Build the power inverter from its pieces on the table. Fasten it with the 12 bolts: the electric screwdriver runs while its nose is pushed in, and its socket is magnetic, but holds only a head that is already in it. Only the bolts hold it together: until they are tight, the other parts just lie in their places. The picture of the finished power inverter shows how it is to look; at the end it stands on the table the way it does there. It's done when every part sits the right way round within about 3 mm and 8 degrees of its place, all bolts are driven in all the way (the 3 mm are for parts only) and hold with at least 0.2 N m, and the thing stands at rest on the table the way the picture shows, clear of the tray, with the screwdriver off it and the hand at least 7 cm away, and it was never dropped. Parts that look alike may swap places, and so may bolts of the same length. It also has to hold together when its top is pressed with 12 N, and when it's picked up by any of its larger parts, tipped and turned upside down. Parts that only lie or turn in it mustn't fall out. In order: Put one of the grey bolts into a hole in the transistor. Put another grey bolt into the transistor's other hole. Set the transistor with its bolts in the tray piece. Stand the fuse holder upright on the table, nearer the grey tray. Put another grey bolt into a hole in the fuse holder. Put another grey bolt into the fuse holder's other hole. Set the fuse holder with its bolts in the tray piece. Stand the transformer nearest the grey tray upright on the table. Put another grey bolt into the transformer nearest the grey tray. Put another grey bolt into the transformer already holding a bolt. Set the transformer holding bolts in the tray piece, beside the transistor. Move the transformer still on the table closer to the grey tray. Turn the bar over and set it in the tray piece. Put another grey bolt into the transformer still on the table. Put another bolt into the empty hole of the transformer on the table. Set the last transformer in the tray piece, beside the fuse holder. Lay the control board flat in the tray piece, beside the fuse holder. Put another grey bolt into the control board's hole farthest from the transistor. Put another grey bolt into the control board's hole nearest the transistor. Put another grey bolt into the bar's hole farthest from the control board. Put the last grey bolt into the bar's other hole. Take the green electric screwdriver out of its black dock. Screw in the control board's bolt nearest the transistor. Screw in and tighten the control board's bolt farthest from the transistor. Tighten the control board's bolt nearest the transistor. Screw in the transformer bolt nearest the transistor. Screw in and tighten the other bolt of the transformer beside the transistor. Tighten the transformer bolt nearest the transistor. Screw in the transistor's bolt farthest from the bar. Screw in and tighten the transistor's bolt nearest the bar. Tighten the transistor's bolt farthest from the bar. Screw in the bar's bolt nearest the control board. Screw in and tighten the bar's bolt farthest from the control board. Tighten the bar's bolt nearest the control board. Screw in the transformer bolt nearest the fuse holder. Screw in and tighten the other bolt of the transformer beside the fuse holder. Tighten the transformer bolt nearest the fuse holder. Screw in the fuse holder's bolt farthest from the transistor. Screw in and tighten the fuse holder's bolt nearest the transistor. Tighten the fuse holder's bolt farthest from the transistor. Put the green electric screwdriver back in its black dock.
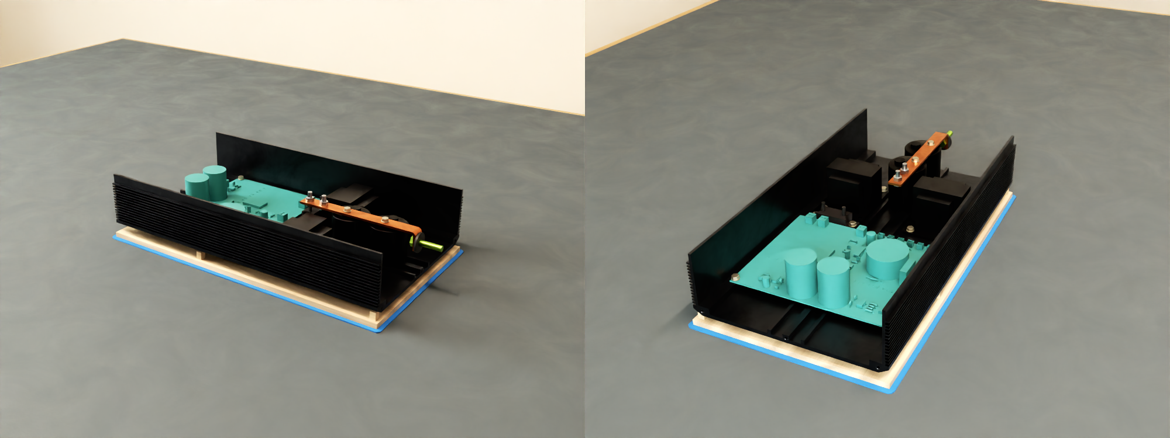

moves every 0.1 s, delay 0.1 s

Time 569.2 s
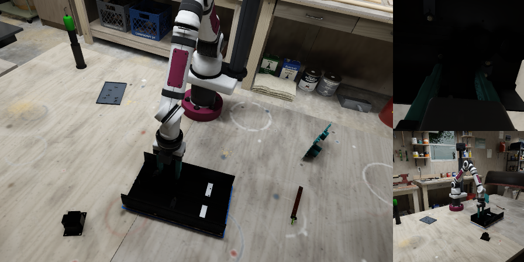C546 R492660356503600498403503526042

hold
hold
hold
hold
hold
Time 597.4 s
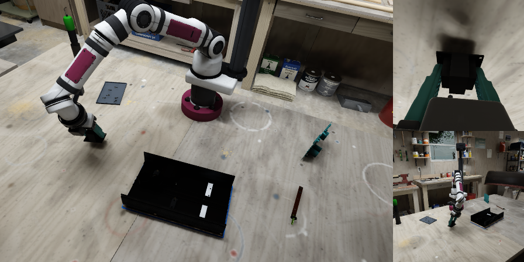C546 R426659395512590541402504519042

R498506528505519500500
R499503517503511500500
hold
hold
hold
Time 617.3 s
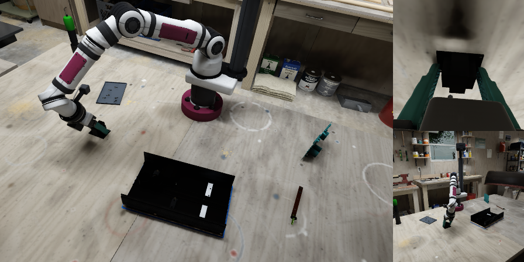C546 R425664403520589542407503538051

R497481490
R498477487
R501476485500500500477
R511477481499500500500
R522480478498499500500
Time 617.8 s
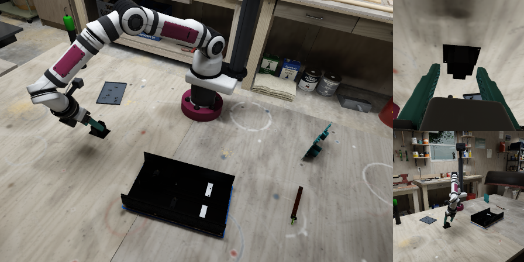C546 R425653396519589541407503538044

R534485476498499499500
R543489474497499499500
R547492473496500500500
R548493473496500500500
R549493473495500499500
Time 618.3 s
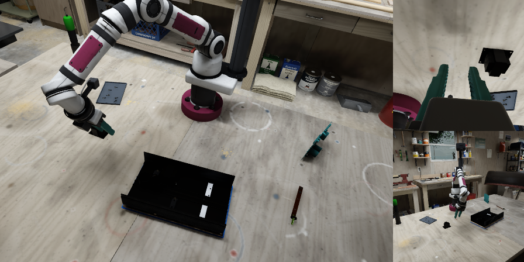C546 R445646382518591537407504536028

R550494473495500499500
R550496474495500499500
R550498475495499499500
R549499475494500499500
R550500475494500499500
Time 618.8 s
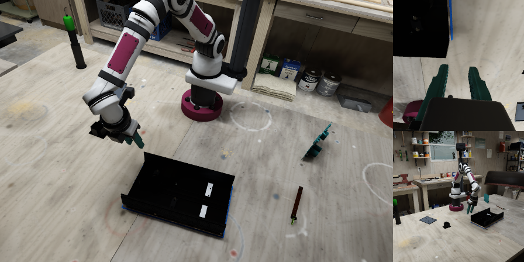C546 R471644368516594529406506533028

R550501475494500499500
R551502476494500499500
R551502477494501498500
R552502477494501497500
R552503477494501497500
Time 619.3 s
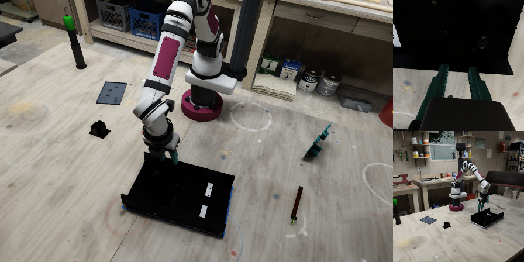C546 R497644355517597520406509533028

R552504478494501497500
R553505479494502497500
R553506480494503497500
R553507481494503496500
R553507481494503495500
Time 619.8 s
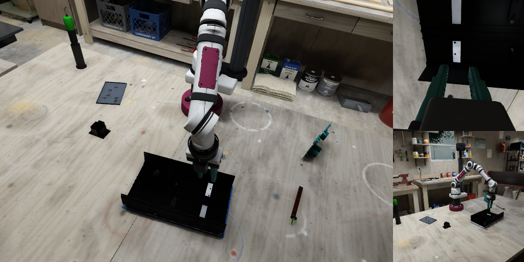C546 R525646343520597510407516534028

R553508480494504495500
R553509481495504495500
R552510482495505495500
R552511483495505494500
R552512484495506494500
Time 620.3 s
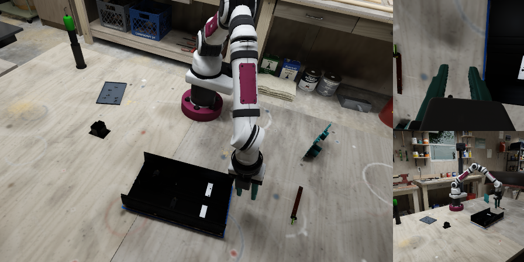C546 R552651333527596500411525539028

R552513484496506494500
R548513486496506494500
R541512489496505494500
R530510492497504495500
R519507495
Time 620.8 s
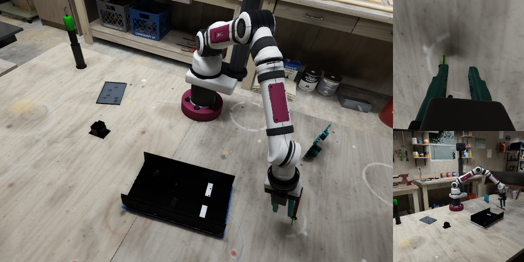C546 R576657326535593492418535545028

R509504497499501498500
hold
hold
hold
R500500500
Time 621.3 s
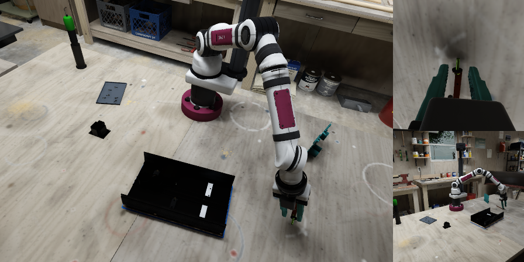C546 R580658325537592490419537546028

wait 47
R500500500500500500482
R501502500
R502505499
R503509499
R504511499
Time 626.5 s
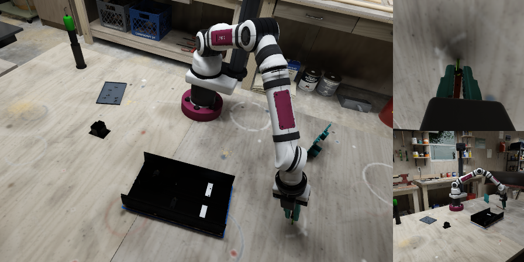C546 R580660325537592490419537546010

R505511499
R504511499
R503509499
R502506499
hold
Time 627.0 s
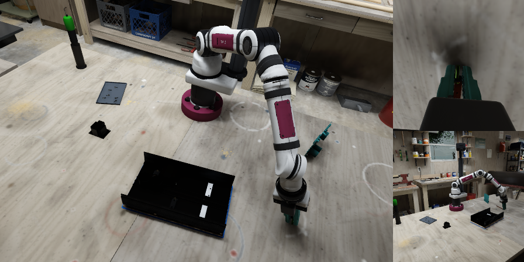C546 R582665324537592490419537546010

R501500500
hold
R500500500500500500490
hold
hold
hold
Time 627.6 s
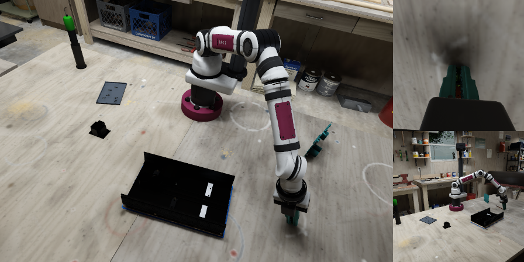C546 R582666324537592490419537546005

hold
hold
hold
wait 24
R500498500
R500495500
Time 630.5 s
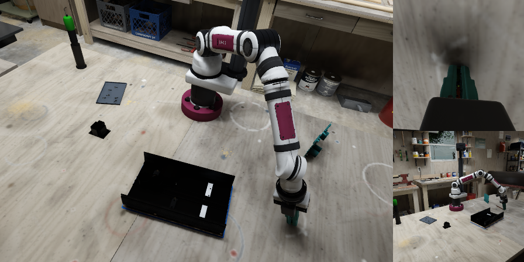C546 R582665324537592490419537546004

R501489501499498502500
R502481503497495505500
R504476507495490509500
R505472510493484515500
R507474514491478520500
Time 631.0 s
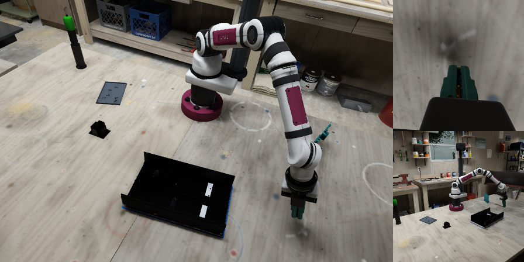C546 R584655327526596488409529531004

R508479515490474524500
R509487515491472526500
R509494515492471527500
R509504516494472528500
R509511516496473529500
